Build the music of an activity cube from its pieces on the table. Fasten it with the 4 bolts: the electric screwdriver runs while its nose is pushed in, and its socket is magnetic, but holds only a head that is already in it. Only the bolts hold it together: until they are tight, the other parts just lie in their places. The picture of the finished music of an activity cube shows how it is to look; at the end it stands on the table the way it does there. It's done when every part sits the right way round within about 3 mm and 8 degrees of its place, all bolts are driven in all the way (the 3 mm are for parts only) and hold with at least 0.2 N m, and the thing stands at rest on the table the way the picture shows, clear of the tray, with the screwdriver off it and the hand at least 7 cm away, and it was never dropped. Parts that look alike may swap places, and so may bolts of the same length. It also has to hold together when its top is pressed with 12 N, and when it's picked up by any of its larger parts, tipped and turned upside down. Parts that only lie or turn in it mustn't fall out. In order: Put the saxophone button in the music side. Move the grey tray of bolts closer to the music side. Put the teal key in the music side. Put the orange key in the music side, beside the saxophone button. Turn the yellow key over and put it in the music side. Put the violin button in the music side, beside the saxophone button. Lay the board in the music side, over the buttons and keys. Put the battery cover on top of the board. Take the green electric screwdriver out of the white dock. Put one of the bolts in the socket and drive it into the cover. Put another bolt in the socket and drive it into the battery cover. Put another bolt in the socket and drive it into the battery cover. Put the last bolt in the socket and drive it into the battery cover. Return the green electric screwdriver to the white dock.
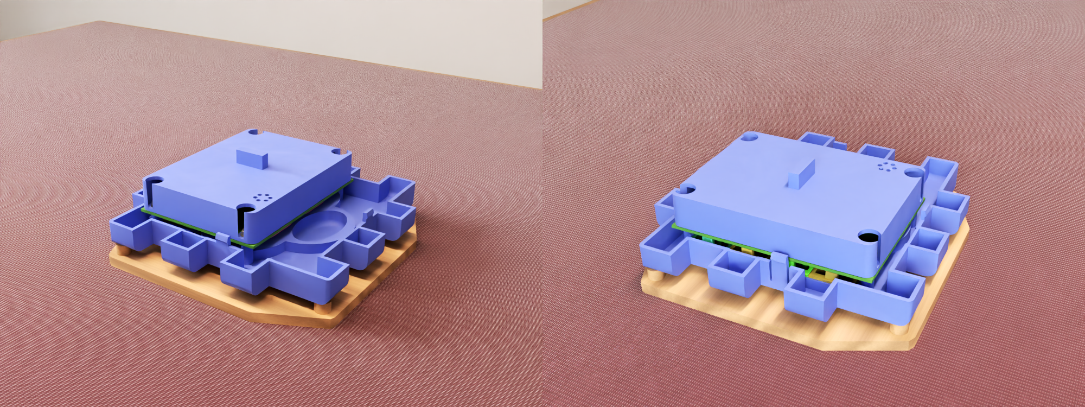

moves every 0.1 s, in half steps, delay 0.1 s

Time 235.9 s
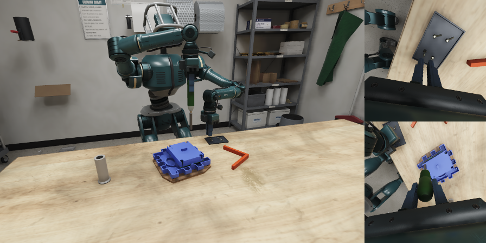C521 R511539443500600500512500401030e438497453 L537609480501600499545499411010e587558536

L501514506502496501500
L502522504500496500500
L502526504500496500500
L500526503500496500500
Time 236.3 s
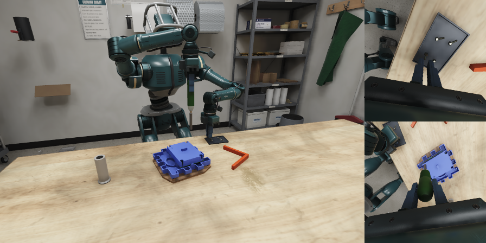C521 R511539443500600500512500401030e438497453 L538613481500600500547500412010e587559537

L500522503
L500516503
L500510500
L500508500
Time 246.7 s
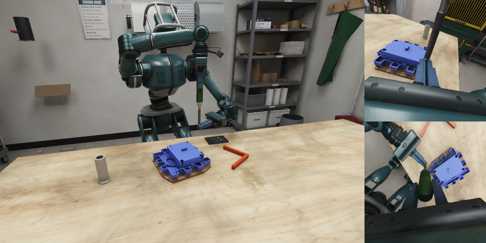C521 R522538457499600500495500400030e447494457 L521588457416519450448498586002e574586559

R500500500500598500500
R500500500500598500500e496478512
R500500500500588500500 L500494500
R500498500498572499500
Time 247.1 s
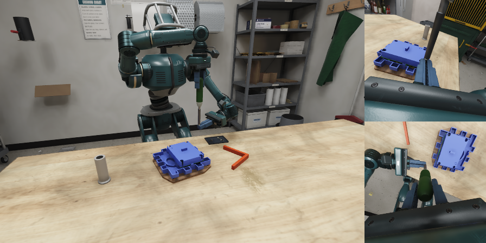C521 R521539457500600501432500427030e447491459 L521587457416519449448498586002e574586559

R500500500498544499500
R500500500500518500500
hold
hold
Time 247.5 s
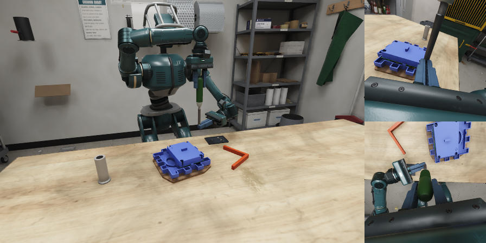C521 R521538457500600501411500454030e447488460 L521587457416519450448498586002e575586559

hold
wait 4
L500500500500500500515
L500500500500500500506
hold
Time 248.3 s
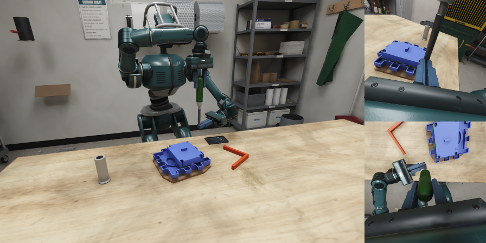C521 R522538457500600501411500454030e447488460 L521587457416519450448498586003e575586559

hold
hold
hold
hold
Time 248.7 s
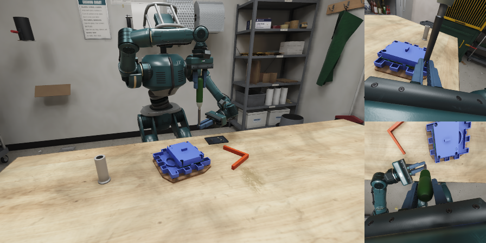C521 R522539457500600501411500454030e447488460 L521587457416519449448498586007e575586559

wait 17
L502500501
L503500502
L506500505
R500498497 L514502508
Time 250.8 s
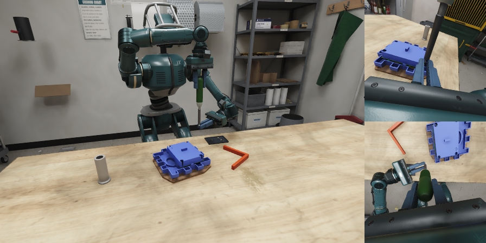C521 R522539457500600501411500454030e447488460 L521587457416519450448498586007e575586559

R500500490 L518504509501498498500
R499502479 L518504503504498495500
R498504460 L506506492507496488493
R495504441 L496508479511492483500
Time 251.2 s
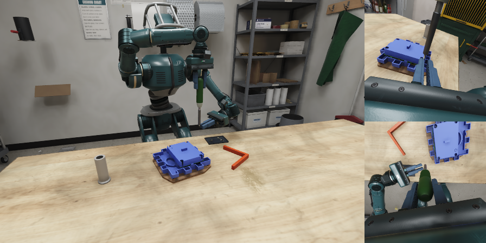C521 R522539455500600501411500454030e447489460 L524588459417521449447498585007e576585561

R494506422 L482512464517490478500
R493508411 L467516447522488471500
R491510403 L456516439522486469500
R491512400 L453514439519486469500
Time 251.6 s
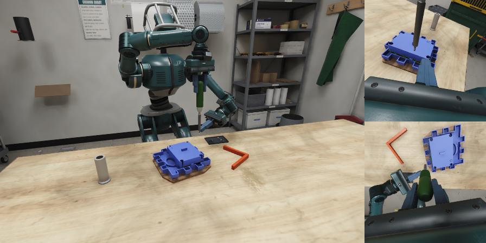C521 R520540440500600501411500454030e448493458 L521590451425540447442497581000e579581553

R494516410 L457516444517488475500
R494524425 L459518451512492481500
R495528444 L467518464507494488500
R496528459 L475516476505496494500
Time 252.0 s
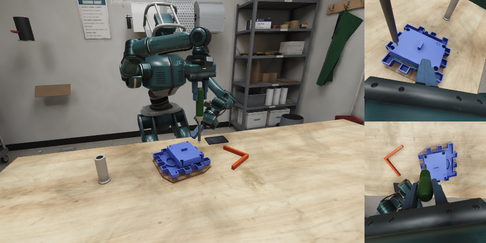C521 R519545421500600501411500454030e454500457 L512594439438559448435499576000e574576536

R499524474 L484512485
R501520486 L492508491
R501514496 L495504496
L497502500
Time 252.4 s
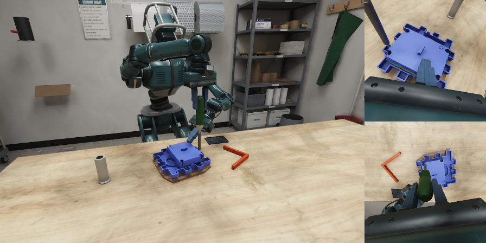C521 R518550414500600501411500454030e457504457 L508596435441561448434499575000e570576532

hold
hold
L500500500
hold
hold
L500500500
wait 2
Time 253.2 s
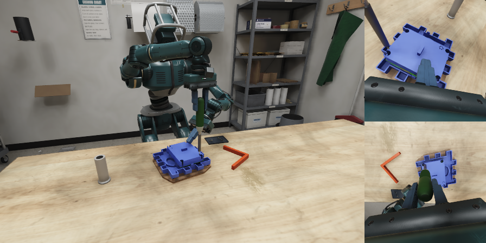C521 R518551414500600501411500454030e457505457 L507597435441561448434499575000e569576532

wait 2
R502500501
R504502501
R508506503
R508506506
R507506508
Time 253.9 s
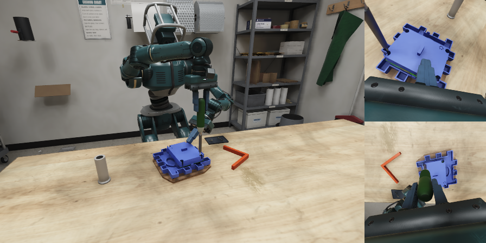C521 R519552415500600501411500454030e458505457 L507597435441561448434499575000e569576532

R505506506
R503508502
R501510498
R500510500
